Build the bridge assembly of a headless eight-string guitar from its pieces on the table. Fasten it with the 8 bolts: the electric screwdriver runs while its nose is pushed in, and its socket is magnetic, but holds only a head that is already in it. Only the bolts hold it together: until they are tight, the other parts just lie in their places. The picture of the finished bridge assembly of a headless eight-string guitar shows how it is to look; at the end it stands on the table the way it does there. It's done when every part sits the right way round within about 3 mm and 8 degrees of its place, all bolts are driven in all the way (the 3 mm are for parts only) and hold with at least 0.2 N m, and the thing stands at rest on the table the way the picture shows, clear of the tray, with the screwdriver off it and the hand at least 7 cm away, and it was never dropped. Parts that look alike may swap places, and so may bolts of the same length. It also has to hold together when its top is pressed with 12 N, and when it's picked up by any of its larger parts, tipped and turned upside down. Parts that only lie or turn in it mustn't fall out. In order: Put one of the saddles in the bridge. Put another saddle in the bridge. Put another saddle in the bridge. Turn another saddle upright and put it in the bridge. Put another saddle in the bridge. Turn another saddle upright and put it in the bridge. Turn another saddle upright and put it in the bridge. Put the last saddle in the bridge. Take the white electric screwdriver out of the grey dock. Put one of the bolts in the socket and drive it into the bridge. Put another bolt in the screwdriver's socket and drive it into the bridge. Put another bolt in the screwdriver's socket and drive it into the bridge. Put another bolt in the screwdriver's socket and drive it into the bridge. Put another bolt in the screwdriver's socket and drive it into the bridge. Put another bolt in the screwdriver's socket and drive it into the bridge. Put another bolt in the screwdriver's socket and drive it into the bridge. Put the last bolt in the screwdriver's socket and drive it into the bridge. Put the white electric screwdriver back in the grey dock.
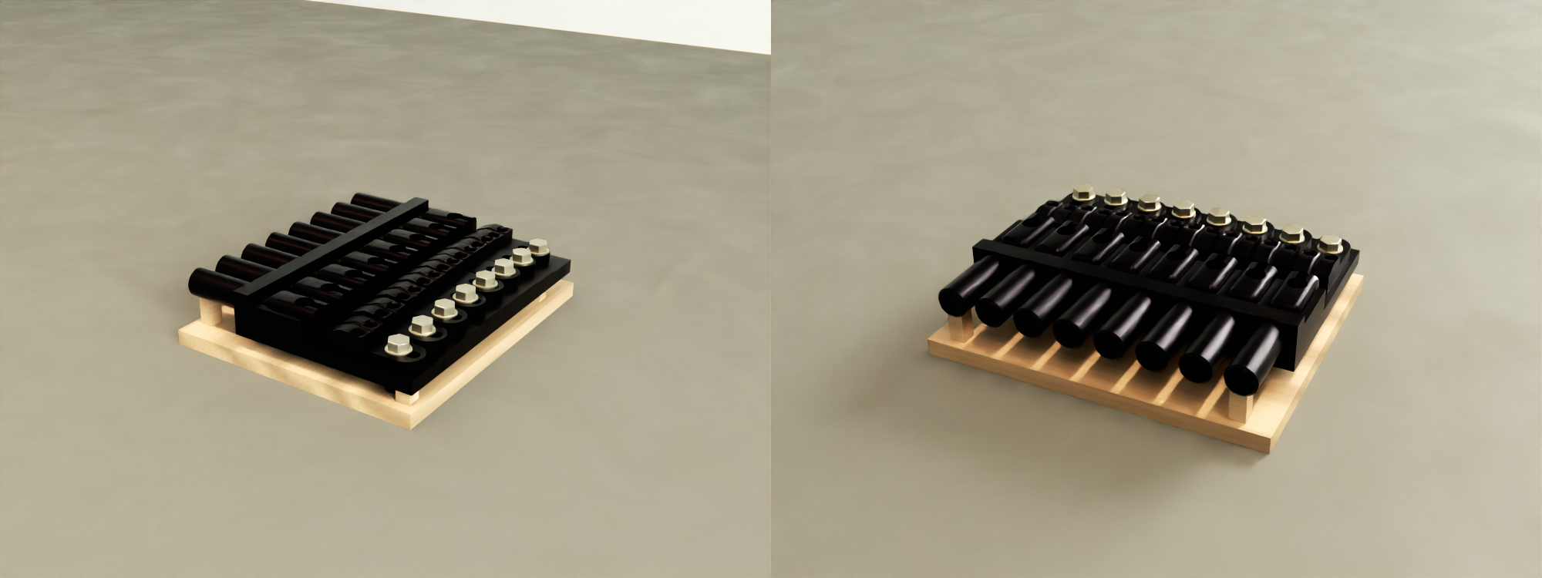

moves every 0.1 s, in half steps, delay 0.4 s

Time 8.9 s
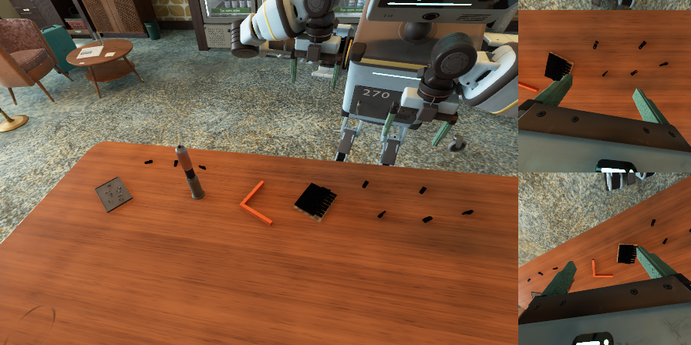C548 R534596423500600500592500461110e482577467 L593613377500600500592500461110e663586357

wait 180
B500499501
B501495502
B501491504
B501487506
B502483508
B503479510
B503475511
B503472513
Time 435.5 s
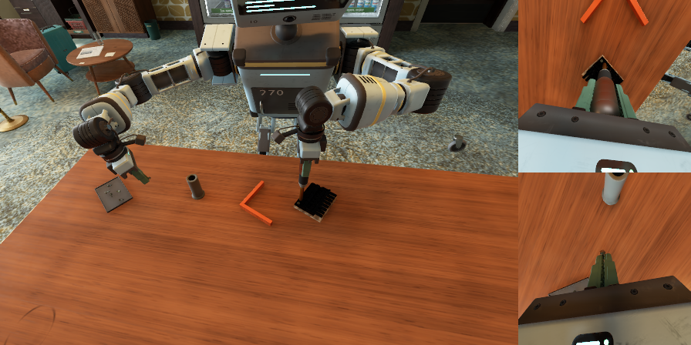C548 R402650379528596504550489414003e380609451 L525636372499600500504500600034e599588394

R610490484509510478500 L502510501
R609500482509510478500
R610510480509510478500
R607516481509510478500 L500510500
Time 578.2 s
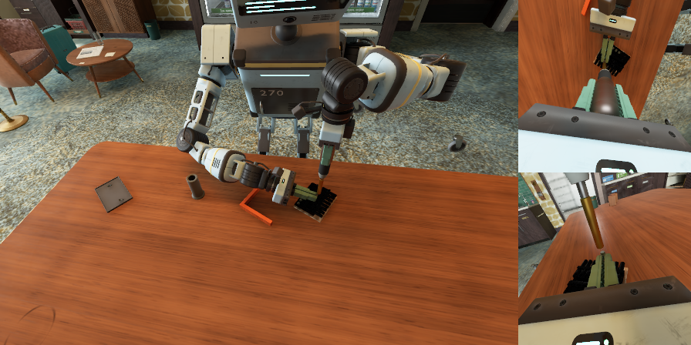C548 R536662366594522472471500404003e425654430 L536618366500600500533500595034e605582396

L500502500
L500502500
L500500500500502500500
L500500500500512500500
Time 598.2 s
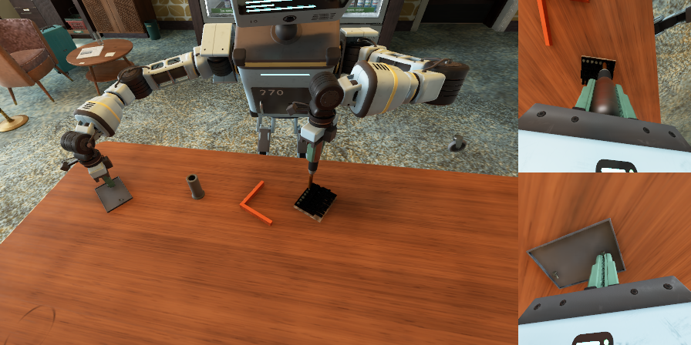C548 R344679400501600499443501582003e374611470 L533634384500600500568500573034e609585397

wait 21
R500494500 L500500500
R500486500 L500504500
R504466500 L500506500
R513448500500498500500 L500506500
R536436495501492498500 L502506501
R563434488501484494500 L502508501
R584440483501474489500 L500512500
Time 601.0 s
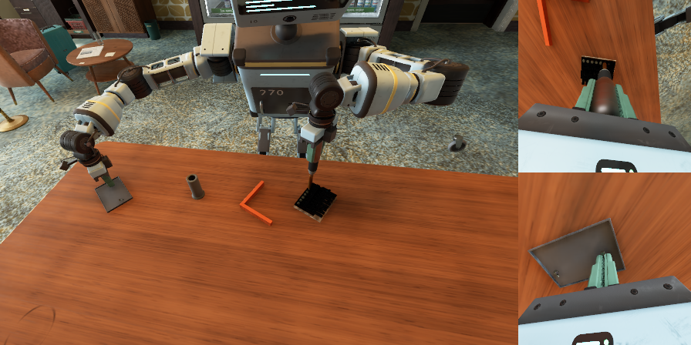C548 R344678400501600499443501582003e374610470 L533634384500600500568500573034e609585397

R595454484501466485500 L500512500
R599464484500458482500 L500510500
R604468483499452479500
R606470483497450479500
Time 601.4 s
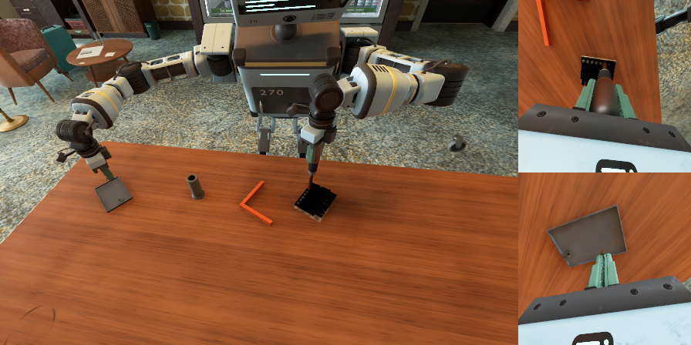C548 R354664398503600499436502577003e373606473 L534635384499600500568501573034e610586397

R606470483494452479500 L500510500
R604470482493452479500
R602470483491452478500
R604472483489452477500e507500472 L499510502
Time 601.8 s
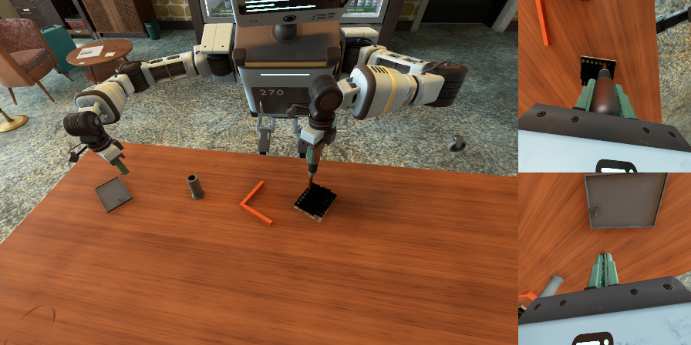C548 R375656395516599502416512553003e373607470 L534636383500600500568500573034e610586397

R604472482486454478500
R604476482485454477500 L500512500
R605480484485454477500
R605486484483456476500
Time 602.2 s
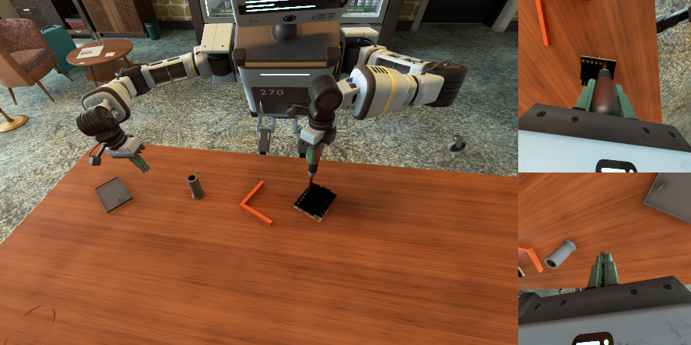C548 R398649392529595504406528519003e375607465 L534636383500600499568500573034e609586397

R606490483480458477500
R604496482479458479500 L499514502
R607500481477458478500e521520457
R607508481476458475500 L502514501
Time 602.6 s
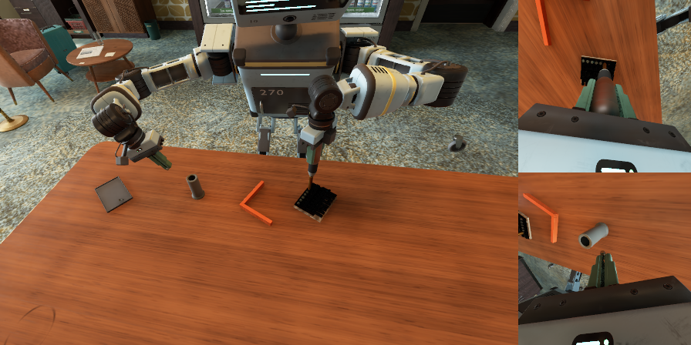C548 R421644388543590506412543483003e377610457 L534636383500600500568500573034e609586397

R603512479474460476500 L502516501
R602516478472462475500
R602522478472462475500
R602526478471464477500
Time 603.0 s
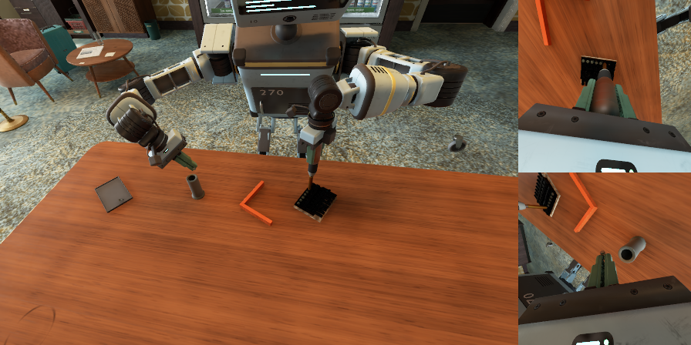C548 R444644385555583508431551450003e382615448 L533636384500600499568501573034e609586397

R601528480469466476500 L500518500
R600528482467466475500
R598528481465468476500
R599526479465470476500
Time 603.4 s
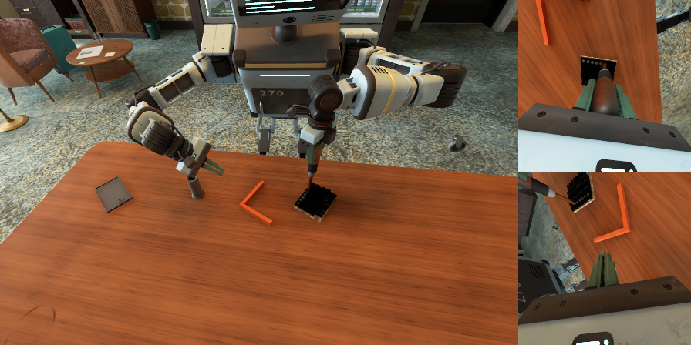C548 R463647381566575510455549425003e388621441 L533636384499600499568501573034e610586397

R601526480465470476500e560540469 L502522501
R601526480467474477500 L504520502
R601528480468478478500 L504520500
R601528480475482483500
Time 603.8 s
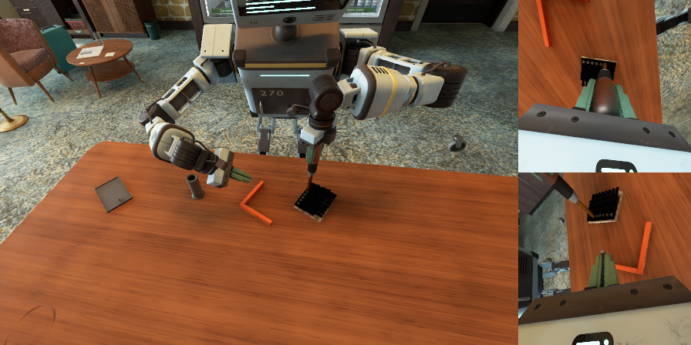C548 R487653377577563511488531406003e402634431 L533636384499600499568502573035e610587397

R600530482479488488500
R599530484487494494500
R596532489495498497500
R585530494
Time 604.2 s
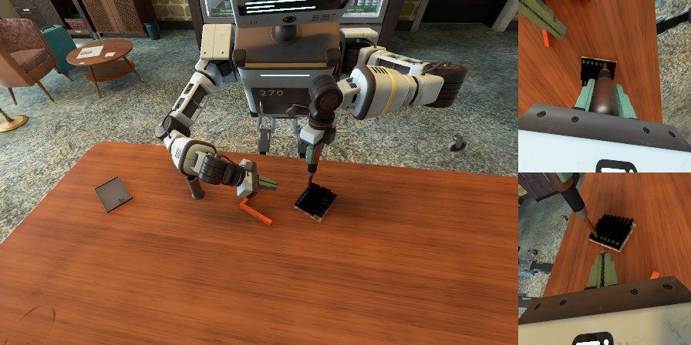C548 R509659373584552513510508401003e417642425 L533636384499600500568501573035e610587397

R566528501
R543526503
R526526501
R512520499
